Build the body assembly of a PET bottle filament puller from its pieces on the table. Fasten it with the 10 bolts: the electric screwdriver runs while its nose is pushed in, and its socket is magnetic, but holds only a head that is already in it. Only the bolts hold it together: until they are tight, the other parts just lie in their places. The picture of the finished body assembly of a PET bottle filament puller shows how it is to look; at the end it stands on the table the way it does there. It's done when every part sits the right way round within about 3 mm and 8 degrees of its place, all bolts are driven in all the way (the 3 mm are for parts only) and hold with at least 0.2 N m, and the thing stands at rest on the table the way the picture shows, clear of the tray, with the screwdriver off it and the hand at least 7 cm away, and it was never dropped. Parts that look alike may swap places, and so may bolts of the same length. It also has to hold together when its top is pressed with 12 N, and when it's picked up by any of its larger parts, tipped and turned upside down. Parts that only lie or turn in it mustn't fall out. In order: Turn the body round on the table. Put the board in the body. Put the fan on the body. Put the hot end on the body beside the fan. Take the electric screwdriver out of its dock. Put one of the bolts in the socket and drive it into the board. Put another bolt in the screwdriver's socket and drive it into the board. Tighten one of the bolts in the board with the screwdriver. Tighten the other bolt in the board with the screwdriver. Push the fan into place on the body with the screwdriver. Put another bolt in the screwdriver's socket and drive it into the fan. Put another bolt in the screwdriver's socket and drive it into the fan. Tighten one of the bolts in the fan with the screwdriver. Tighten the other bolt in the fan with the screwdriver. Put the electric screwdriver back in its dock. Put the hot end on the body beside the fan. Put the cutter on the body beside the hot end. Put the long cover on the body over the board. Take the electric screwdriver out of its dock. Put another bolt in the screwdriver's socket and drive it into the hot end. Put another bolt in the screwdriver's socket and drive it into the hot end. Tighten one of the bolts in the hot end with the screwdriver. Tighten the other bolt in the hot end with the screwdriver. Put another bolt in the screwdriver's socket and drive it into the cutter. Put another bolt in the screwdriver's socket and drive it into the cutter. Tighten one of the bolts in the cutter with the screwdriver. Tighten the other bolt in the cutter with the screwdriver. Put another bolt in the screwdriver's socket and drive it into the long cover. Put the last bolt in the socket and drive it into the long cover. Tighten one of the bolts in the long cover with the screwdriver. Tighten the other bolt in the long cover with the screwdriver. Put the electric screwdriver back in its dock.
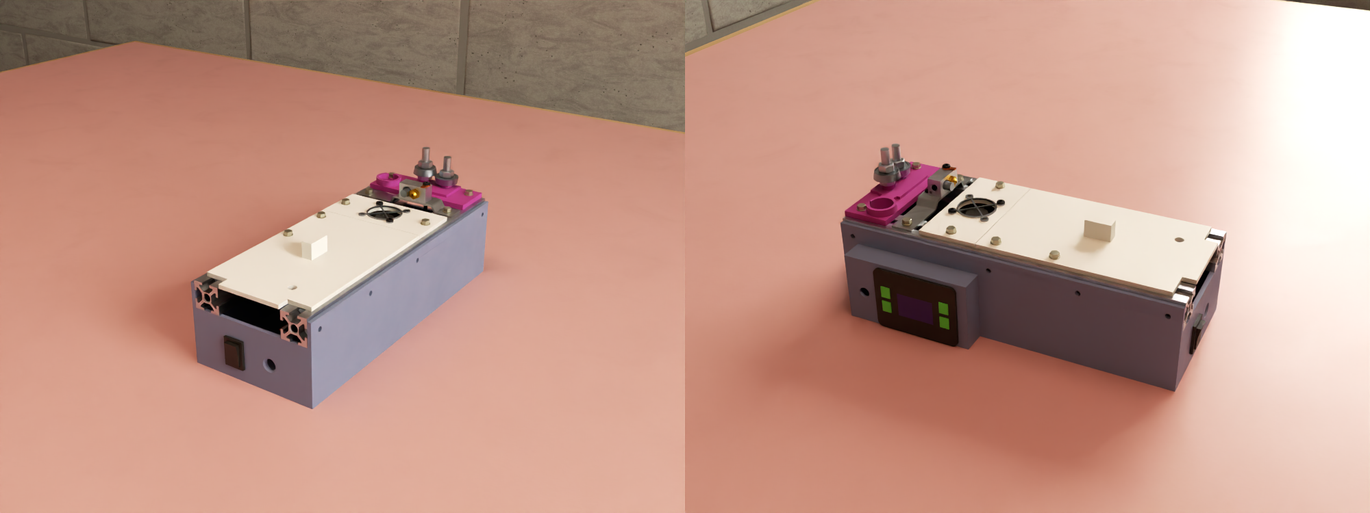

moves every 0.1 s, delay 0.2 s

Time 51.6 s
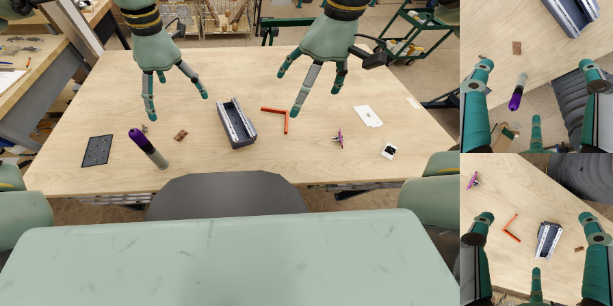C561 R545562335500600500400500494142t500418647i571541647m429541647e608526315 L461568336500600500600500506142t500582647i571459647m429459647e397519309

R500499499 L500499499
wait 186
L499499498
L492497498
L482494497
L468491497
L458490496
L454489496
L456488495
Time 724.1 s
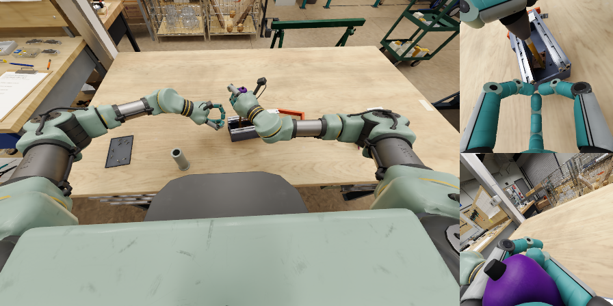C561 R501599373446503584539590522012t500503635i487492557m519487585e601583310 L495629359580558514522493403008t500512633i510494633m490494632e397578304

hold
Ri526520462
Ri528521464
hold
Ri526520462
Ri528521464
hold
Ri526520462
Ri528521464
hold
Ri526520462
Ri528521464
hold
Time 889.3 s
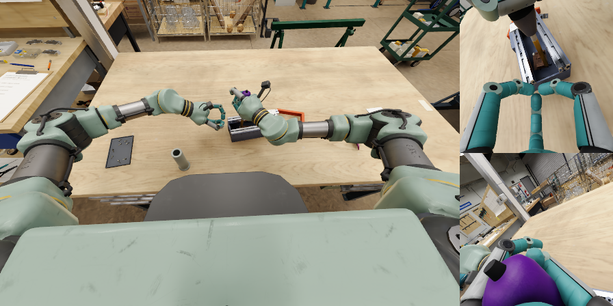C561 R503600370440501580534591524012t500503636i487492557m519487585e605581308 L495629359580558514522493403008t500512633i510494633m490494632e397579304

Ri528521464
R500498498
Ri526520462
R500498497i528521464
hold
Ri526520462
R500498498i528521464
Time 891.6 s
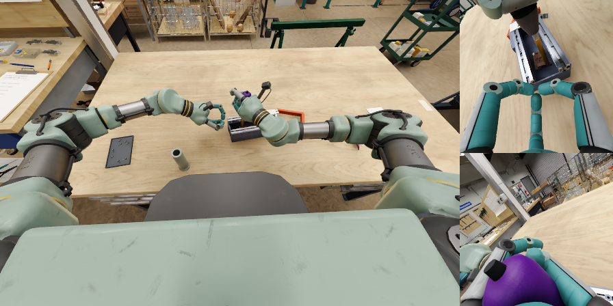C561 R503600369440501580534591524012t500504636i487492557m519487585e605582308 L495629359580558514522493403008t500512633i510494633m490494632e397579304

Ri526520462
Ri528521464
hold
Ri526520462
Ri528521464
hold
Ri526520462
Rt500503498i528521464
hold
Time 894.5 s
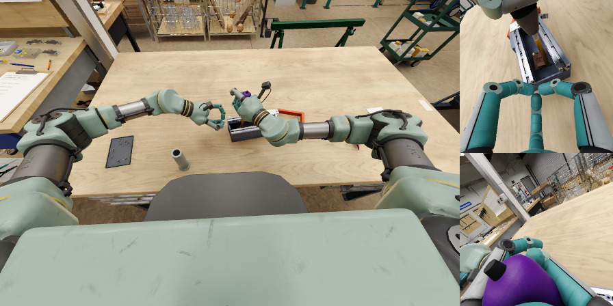C561 R503600369440501580534591524012t500503636i487492557m519487585e605582308 L495629359580558514522493403008t500512633i510494633m490494632e397579304

hold
Ri526521462
Ri528521464
hold
Ri526521462
Ri528521464
hold
Ri526520462
Ri528521464
hold
Ri526520462
Ri528521464
hold
Ri526520462
Ri528521464
hold
Ri526521462
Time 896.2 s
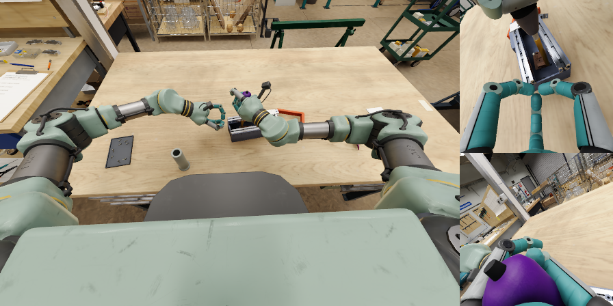C561 R503600369440501580534591524012t500503636i487492557m519487585e605582308 L495629359580558514522493403008t500512633i510494633m490494632e397579304

Ri528521464
hold
Ri526521462
Ri528521464
hold
Ri526520462
Ri528521464
hold
Ri526520462
Ri528521464
hold
Ri526520462
Ri528521464
hold
Ri526521462
Ri528521464
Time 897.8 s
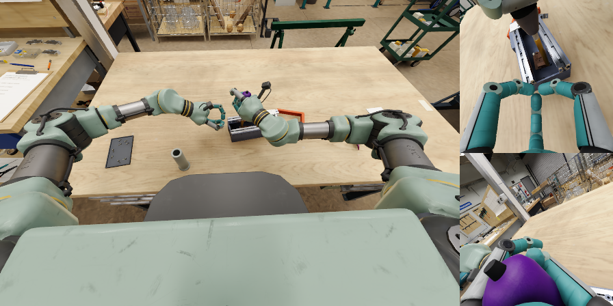C561 R503600369440501580534591524012t500503636i487492557m519487585e605582308 L495629359580558514522493403008t500512633i510494633m490494632e397579304

hold
Ri526521462
Ri528521464
hold
Ri526520462
Ri528521464
hold
Ri526520462
Ri528521464
hold
Ri526520462
Ri528521464
hold
Ri526521462
Ri528521464
hold
Ri526520462
Ri528521464
hold
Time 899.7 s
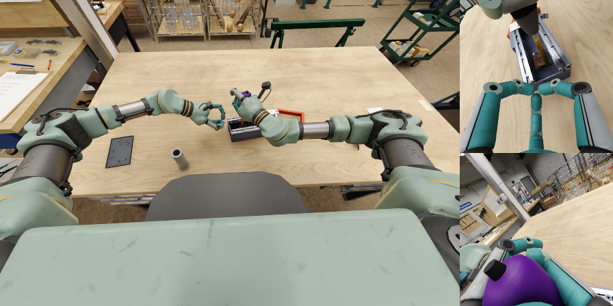C561 R503600369440501580534591524012t500503636i487492557m519487585e605582308 L495630359580558514522493403008t500512633i510494633m490494632e397579304

Ri526520462
Ri528521464
hold
Ri526521462
Ri528521464
hold
Ri526520462
Ri528521464
hold
Ri526520462
Ri528521464
hold
Ri526521462
Ri528521464
Rt500502499
Ri526520462
Ri528521464
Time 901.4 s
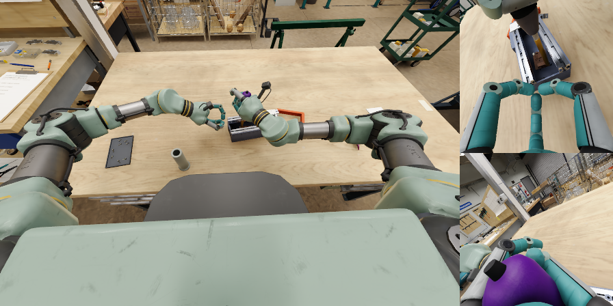C561 R503600369440501580534591524012t500503636i487492557m519487585e605582308 L495629359580558514522493403008t500512633i510494633m490494632e397579304

hold
Ri526520462
Ri528521464
hold
Ri526521462
Rt500503498i528521464
hold
Ri526520462
Ri528521464
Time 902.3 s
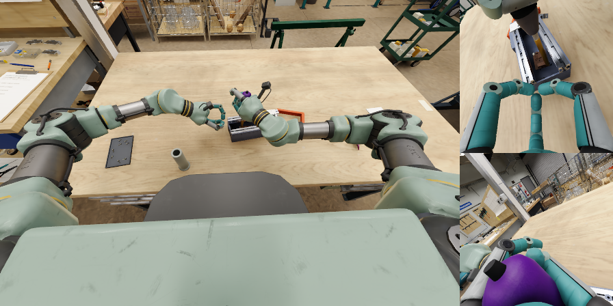C561 R503600369440501580534591524012t500503636i487492557m519487585e605582308 L495629359580558514522493403008t500512633i510494633m490494632e397579304

hold
Ri526520462
Ri528521464
hold
Ri526520462
Ri528521464
Rt500503499
Ri526520462
Ri528521464
hold
Ri526521462
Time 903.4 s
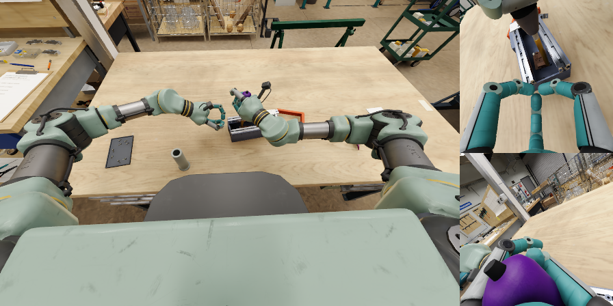C561 R503600369440501580534591524012t500503636i487492557m519487585e605582308 L495629359580558514522493403008t500512633i510494633m490494632e397579304

Ri528521464
hold
Ri526520462
Ri528521464
hold
Ri526520462
Ri528521464
hold
Ri526521462
R500498498i528521464
hold
R501498498t500502499i526521462
Ri528521464
hold
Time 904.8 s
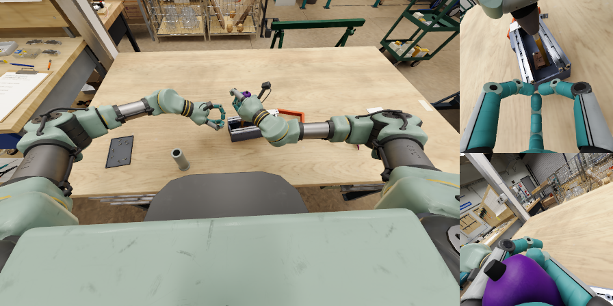C561 R503600369440501580534591524012t500503636i487492557m519487585e605582308 L495630359580558514522493403008t500512633i510494633m490494632e397579304

Ri526520462
Ri528521464
hold
R501499498i526520462
Ri528521464
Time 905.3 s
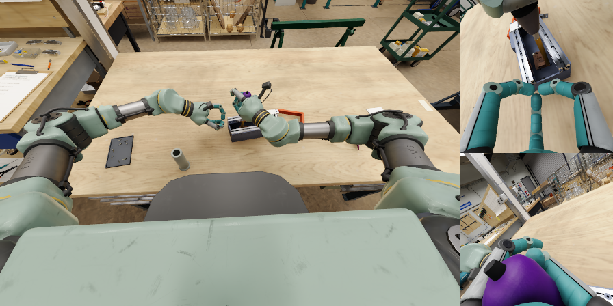C561 R504600369440501580534591524012t500503636i487492557m519487585e605582307 L495629359580558514522493403008t500512633i510494633m490494632e397579304

hold
Ri526521462
Ri528521464
hold
Ri526520462
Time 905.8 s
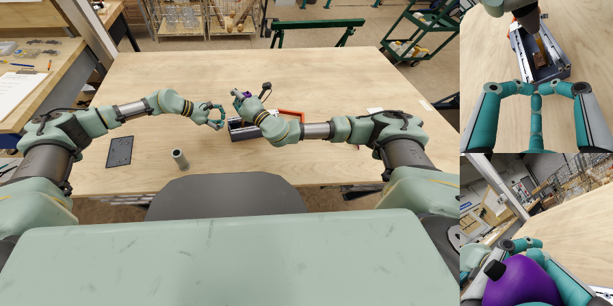C561 R504600369440501580534591524012t500503636i487492557m519487585e606582307 L495629359580558514522493403008t500512633i510494633m490494632e397579304

Ri528521464
R500498499t500503498
Ri526520462
Ri528521464
hold
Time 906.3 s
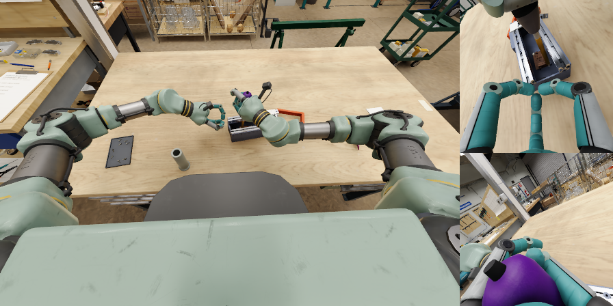C561 R504600369440501580535591524012t500503636i487492557m519487585e606582307 L495630359580558514522493403008t500512633i510494633m490494632e397579304

Ri526520462
Ri528521464
hold
Ri526520462
Ri528521464
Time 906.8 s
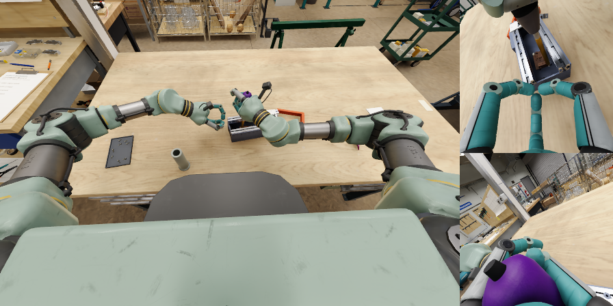C561 R504600369440501580534591524012t500503635i487492557m519487585e606582307 L495629359580558514522493403008t500512633i510494633m490494632e397579304

hold
Ri526520462
Ri528521464
hold
Ri526520462
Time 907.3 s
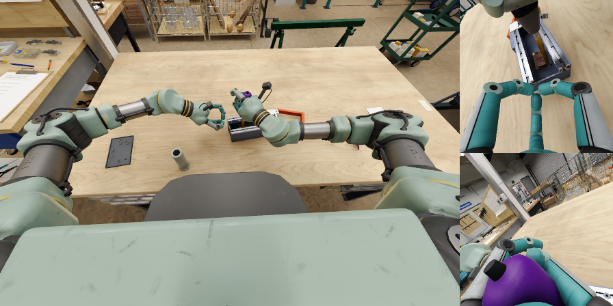C561 R504600369440501580534591524012t500503635i487492557m519487585e606582307 L495629359580558514522493403008t500512633i510494633m490494632e397579304

Ri528521464
hold
Ri526520462
Ri528521464
hold
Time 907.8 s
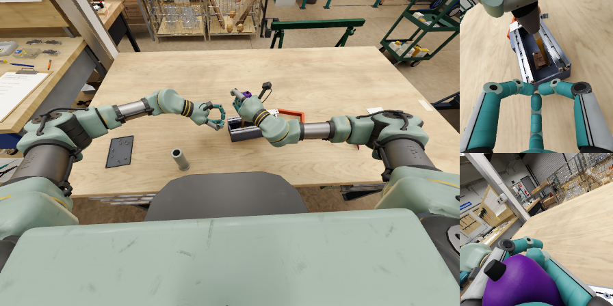C561 R504600369440501580534591524012t500503635i487492557m519487585e606582307 L495629359580558514522493403008t500512633i510494633m490494632e397579304

Ri526520462
Ri528521464
hold
Ri526520462
Ri528521464
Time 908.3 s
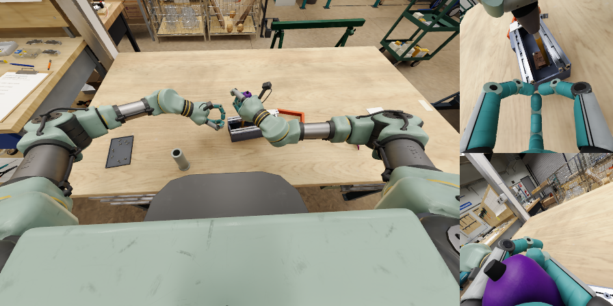C561 R504600369440501580534591524012t500503635i487492557m519487585e606582307 L495629359580558514522493403008t500512633i510494633m490494632e397579304

hold
Rt500503499i526520462
Ri528521464
hold
Ri526520462
